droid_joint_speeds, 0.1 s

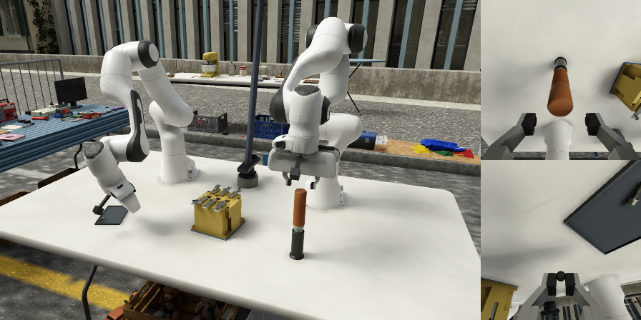R joints -21 23 26 131 -7 51 -144, 499 -299 73, -39 4 -92, -39 -91 13, 11. L joints 0 -17 2 149 1 48 -178, 474 343 259, 0 0 -100, 0 -100 0, 60. Camera 1435 523 689, -87 -34 -35, -36 93 0

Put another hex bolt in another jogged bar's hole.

[0.53, -0.22, -0.01, 0.02, -0.27, -0.12, 1.13, 1.00, 0.00, 0.00, 0.00, 0.00, 0.00, 0.00, 0.00, 0.25]
